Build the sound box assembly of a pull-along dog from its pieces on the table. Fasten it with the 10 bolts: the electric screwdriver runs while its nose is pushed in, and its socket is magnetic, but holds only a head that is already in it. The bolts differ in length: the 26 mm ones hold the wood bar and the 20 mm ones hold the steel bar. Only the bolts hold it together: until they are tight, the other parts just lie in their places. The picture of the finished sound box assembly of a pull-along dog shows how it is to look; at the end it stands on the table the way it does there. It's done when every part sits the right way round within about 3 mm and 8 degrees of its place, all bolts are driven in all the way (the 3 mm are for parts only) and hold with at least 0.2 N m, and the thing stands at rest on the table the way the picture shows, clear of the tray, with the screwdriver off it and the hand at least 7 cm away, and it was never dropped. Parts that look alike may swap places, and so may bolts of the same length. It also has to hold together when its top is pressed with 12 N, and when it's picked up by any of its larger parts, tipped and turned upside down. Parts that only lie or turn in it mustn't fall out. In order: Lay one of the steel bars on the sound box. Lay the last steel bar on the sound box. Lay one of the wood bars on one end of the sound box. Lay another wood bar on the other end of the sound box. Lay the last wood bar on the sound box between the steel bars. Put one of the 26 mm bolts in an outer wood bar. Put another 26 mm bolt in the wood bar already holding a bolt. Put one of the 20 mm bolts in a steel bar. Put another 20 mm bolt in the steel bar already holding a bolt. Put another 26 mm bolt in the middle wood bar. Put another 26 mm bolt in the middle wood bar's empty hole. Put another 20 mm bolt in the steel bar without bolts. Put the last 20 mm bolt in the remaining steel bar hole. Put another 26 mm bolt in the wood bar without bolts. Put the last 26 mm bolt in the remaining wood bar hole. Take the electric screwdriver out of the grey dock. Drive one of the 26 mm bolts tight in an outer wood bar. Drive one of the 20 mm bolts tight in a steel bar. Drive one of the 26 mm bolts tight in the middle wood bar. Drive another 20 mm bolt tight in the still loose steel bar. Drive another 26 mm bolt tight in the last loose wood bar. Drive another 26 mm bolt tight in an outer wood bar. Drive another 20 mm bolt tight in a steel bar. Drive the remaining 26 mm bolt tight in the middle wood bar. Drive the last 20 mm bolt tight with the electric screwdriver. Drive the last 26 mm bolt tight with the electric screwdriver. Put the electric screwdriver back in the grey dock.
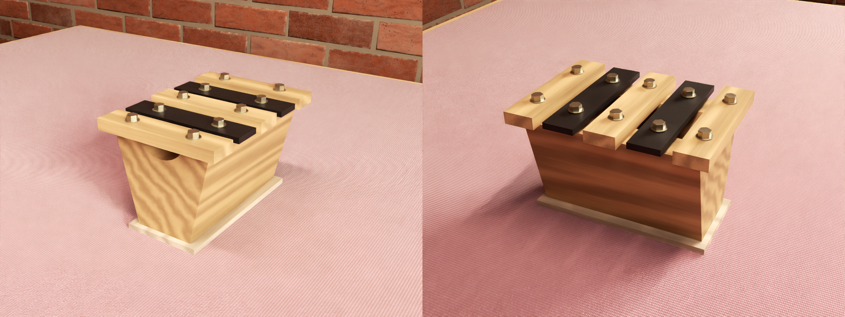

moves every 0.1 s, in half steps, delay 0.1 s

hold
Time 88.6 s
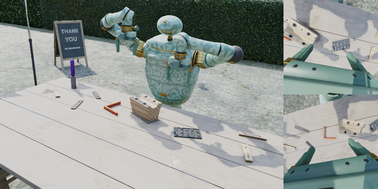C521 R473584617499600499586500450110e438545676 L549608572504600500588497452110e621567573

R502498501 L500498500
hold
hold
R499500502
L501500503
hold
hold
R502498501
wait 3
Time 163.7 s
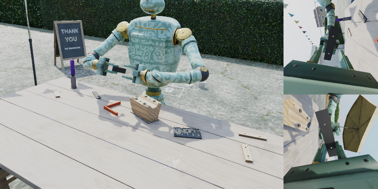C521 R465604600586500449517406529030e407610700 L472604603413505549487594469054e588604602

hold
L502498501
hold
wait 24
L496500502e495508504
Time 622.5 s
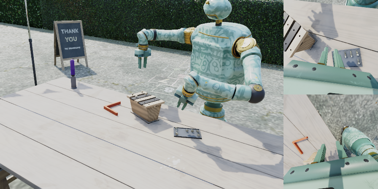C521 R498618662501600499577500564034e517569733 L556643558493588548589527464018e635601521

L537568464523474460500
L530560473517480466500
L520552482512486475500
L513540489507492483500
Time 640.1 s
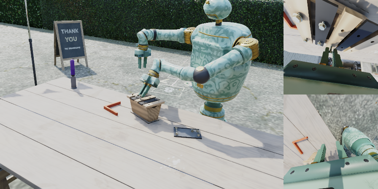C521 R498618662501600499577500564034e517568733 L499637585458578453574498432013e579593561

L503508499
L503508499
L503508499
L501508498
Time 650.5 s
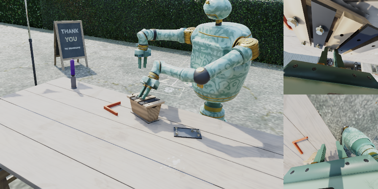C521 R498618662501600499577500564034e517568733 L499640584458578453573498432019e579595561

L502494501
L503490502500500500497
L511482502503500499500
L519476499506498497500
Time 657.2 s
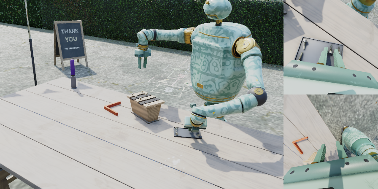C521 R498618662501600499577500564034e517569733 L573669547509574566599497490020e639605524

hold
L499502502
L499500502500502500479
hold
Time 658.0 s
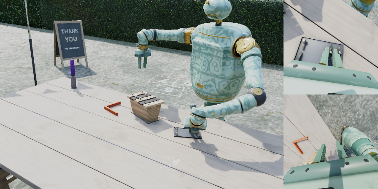C521 R498618662501600499577500564034e517569733 L573670548510574566599497489014e638606524

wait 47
L502498501
L503494499
L502484501497500501500
L498468503496500502500
L492454509491502507500
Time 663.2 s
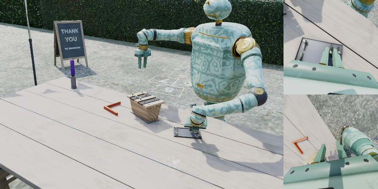C521 R498618662501600499577500564034e517569733 L573667548509576565599497489013e640604523

L483440513486506512500
L474428520479508516500
L468420523473510519500
L465416528468512523500
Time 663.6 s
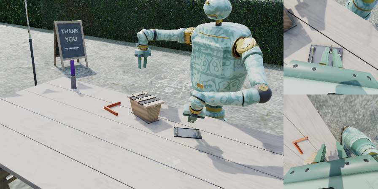C521 R498618662501600499577500564034e517569733 L568653551503585552599506484013e641598519

L464418530466514526500
L461424531465514524500
L455432534464514523500e449488500
L448442537465516521500
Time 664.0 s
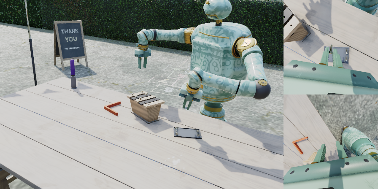C521 R498618662501600499577500564034e517569733 L559636558491596528594517471013e634593518

L442460543463516520500
L436474550461514519500
L431488559461514519500
L427494566462514517500e394506554
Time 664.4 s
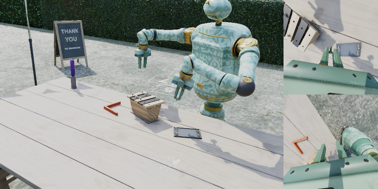C521 R498618662501600499577500564034e517569733 L546630568480598503588519456013e615592523

L426494568461514514500
L427492569461514514500
L427494569459516515500
L430498563460514513500
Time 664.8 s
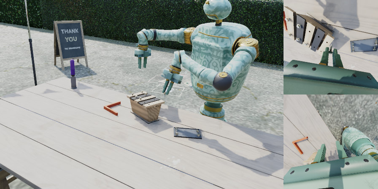C521 R498618662501600499577500564034e517569733 L530629582469592478580513442013e593591537

L432500560461512512500e427496589
L441504553464512509500
L451512543470510508500
L464518530478508506500
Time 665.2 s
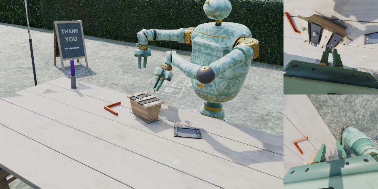C521 R498618662501600499577500564034e517568733 L517630594460581457575502434013e580590555

L477522519486504504500
L488524509493502500500
L496520502
L501514498
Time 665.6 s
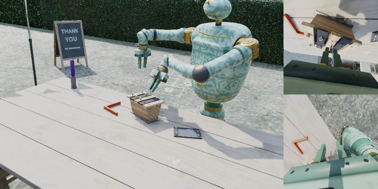C521 R498618662501600499577500564034e517568733 L513634596458578453573498432013e578592561

hold
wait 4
L500500500
hold
hold
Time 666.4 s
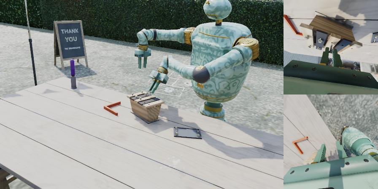C521 R498618662501600499577500564034e517568733 L513635596459578453573498432013e579592560

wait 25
L503502499
L503506499
L503506499
L502506501
L502504501
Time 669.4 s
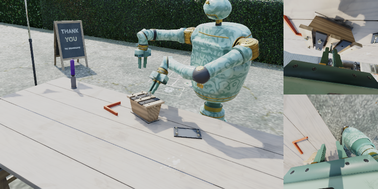C521 R498618662501600499577500564034e517568733 L513636596459578453573498432013e579593560

L500504500
L501504498
L503504499
hold
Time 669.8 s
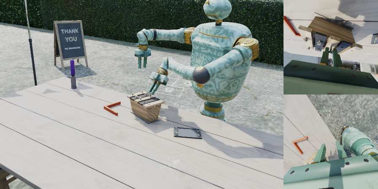C521 R498618662501600499577500564034e517568733 L513637596459578453573498432013e579594560

L502502501
L502506501
L500508500
L500508500
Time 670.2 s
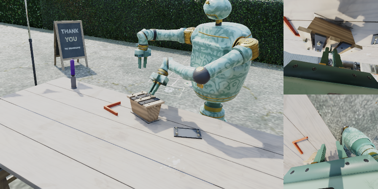C521 R498618662501600499577500564034e517568733 L514638596458578453573498432013e579594561

L502508501
L502508501
L502508501
hold
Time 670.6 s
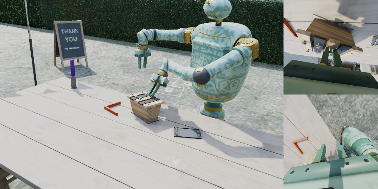C521 R498618662501600499577500564034e517568733 L514640596458578453573498432013e580595561

hold
hold
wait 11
L502498501500500500515
L502498501500500500506
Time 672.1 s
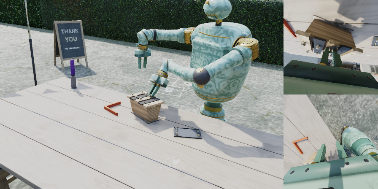C521 R498618662501600499577500564034e517568733 L514641596458578453573498432018e580595561

hold
hold
hold
hold
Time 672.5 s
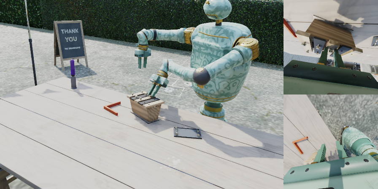C521 R498618662501600499577500564034e517568733 L514641596459578453573498432019e580595561

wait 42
L502498501500500500504
L502494501
L503488502
L509482501503500499500
L516478496505498499500
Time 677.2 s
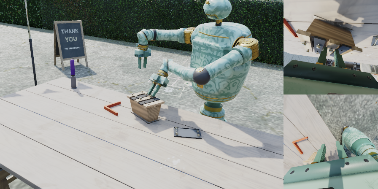C521 R498618662501600499577500564034e517568733 L514639596459578453573498432023e580594560

L527476486513494498500
L537478476520492498500
L551486465528490496503
L560494457535486492500
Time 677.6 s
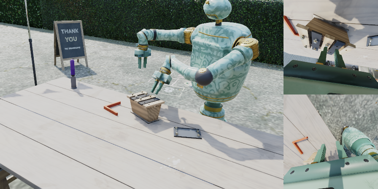C521 R498618662501600499577500564034e517568733 L520634593461583461576505435023e585594551

L569500445538484490495
L577502441539482488500
L579504440540482487500
L578504442541480485500
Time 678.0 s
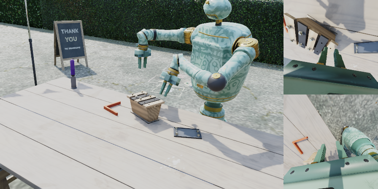C521 R498618662501600499577500564034e517568733 L533634583469593479582515445021e596595538

L577504443541480485500
L577504443540480484500
L576504445539480481500
L573506450537482480500
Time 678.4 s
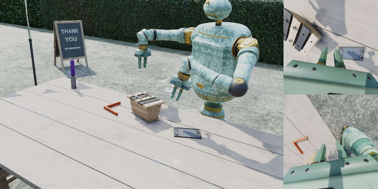C521 R498618662501600499577500564034e517568733 L551635570482598507592520465021e623594521

L567514453537482480500
L564528454535482479500
L559544456536480477500
L554558460535482476500e560510500
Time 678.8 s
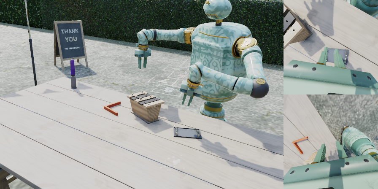C521 R498618662501600499577500564034e517568733 L565640560493595531598513482021e641592517

L549564464533482475500
L546564469531484474500
L541562470528486477500
L534562474523488481500
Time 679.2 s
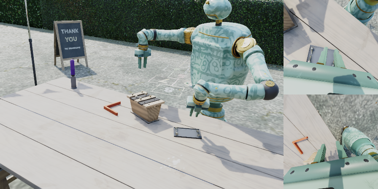C521 R498618662501600499577500564034e517569733 L575653553504585553600498496021e648595518

L526554480518492485500
L520544489512494491500
L512530495505496496500
L504518500501498498500
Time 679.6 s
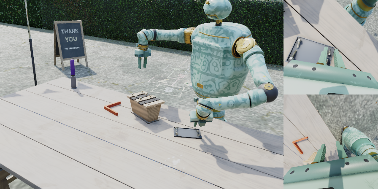C521 R498618662501600499577500564034e517569733 L580663549508578562599489500021e648598520

hold
L500502500
hold
hold
hold
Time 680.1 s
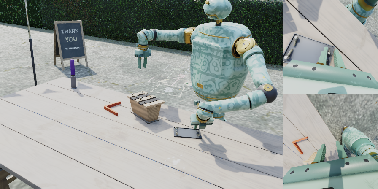C521 R498618662501600499577500564034e517569733 L581666549508577563599488501021e648599520

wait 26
L501502498500502500500
L499504497
L498508499500502500500
L500510500
L500510500
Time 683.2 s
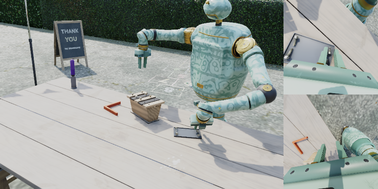C521 R498618662501600499577500564034e517569733 L581667548509577563599488500021e647600521

L502510501
L502510501
L502508501
L502506501
